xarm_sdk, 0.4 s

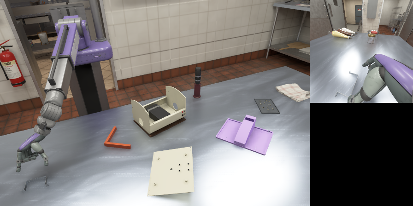R 794 -273 65, 58 -2 -82, -8 -100 -3, 59, tips 15 -6 122, 16 99 120, 6 37 87, -8 31 78, -18 32 71. Base. Camera 1535 34 711, -80 26 -53, 34 94 -6
arm.set_servo_cartesian([793.6, -272.8, 65.3, -178.1, -35.1, -5.7])
arm.set_gripper_position(538)
arm.move_thumb(15.2, -5.8, 122.1)
arm.move_index(15.8, 99.5, 119.9)
arm.move_middle(6.0, 36.7, 86.9)
arm.move_ring(-8.4, 31.2, 78.2)
arm.move_little(-18.4, 32.3, 70.5)
base.move(0.0, 0.0, 0.0)

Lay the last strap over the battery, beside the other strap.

arm.set_servo_cartesian([794.1, -271.0, 51.8, -178.1, -35.1, -5.7])
arm.set_gripper_position(537)
arm.move_thumb(15.3, -5.6, 122.3)
arm.move_index(15.8, 99.7, 119.9)
arm.move_middle(6.0, 36.7, 87.1)
arm.move_ring(-8.4, 31.0, 77.7)
arm.move_little(-17.8, 32.9, 70.9)
